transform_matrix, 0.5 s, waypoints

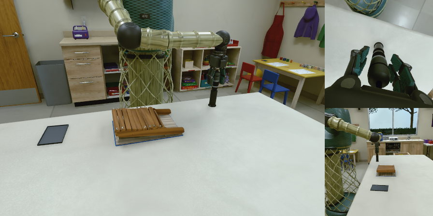R 408 400 155, 0 1 -100, -21 98 1, 60. Base. Camera 1463 4 517, -89 8 -45, 8 100 2
matrix: -0.978 -0.208 0.001 0.408 -0.208 0.978 0.006 0.400 -0.002 0.005 -1.000 0.155; gripper: 0.060
base: 0.000 0.000 0.000

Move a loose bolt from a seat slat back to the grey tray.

matrix: -0.978 -0.208 0.000 0.408 -0.208 0.978 0.006 0.400 -0.002 0.006 -1.000 0.186
